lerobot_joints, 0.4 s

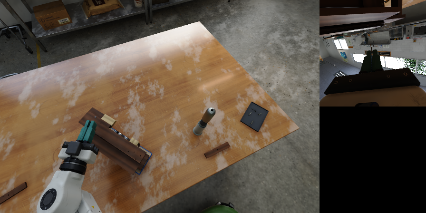R joints -104 42 94 67 -140 -57 109, 768 314 229, 86 -49 -13, 49 87 -2, 6. Torso joints 575. Base. Head -24 62. Camera 501 169 717, 43 -19 -88, -41 -91 0
{"j1.pos": -104.4, "j2.pos": 41.7, "j3.pos": 94.5, "j4.pos": 66.6, "j5.pos": -139.6, "j6.pos": -56.9, "j7.pos": 108.7, "grip.pos": 6, "t1.pos": 575.1, "forward.pos": 0.0, "left.pos": 0.0, "turn_left.pos": 0.0, "pan.pos": -24.0, "tilt.pos": 62.0}

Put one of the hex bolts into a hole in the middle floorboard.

{"j1.pos": -102.7, "j2.pos": 37.6, "j3.pos": 89.6, "j4.pos": 62.1, "j5.pos": -138.4, "j6.pos": -56.7, "j7.pos": 111.4, "grip.pos": 0, "t1.pos": 575.6, "forward.pos": 0.0, "left.pos": 0.0, "turn_left.pos": 0.0, "pan.pos": -24.0, "tilt.pos": 61.9}
